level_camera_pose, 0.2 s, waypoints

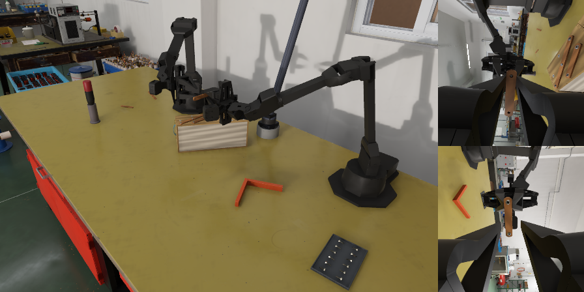R -87 402 1080, 65 1 -76, 2 -100 1, 26. L -36 406 1052, -67 2 74, 3 100 0, 12. Camera 664, 0 50 86, 100 -1 0
R478601520565501424502400501026 L491602513433502574503600500012

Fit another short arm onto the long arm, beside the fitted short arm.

R479601520566501425502400501026 L491602513433502574503600500009
